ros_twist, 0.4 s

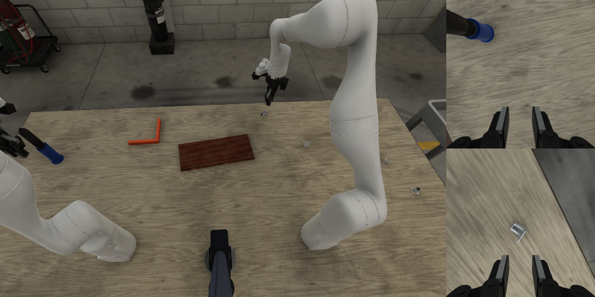R 623 -253 108, 1 -1 -100, 87 -50 1, 26. L 301 599 252, 0 0 -100, -21 -98 0, 26. Camera -90 -4 813, 55 -3 -84, -5 -100 0

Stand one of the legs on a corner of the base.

right_twist: {linear: {x: -0.009, y: 0.028, z: -0.049}, angular: {x: -0.51, y: -0.11, z: 0.77}}
right_gripper: {position: 0.025}
left_twist: {linear: {x: 0.000, y: 0.000, z: 0.000}, angular: {x: 0.00, y: 0.00, z: 0.00}}
left_gripper: {position: 0.025}
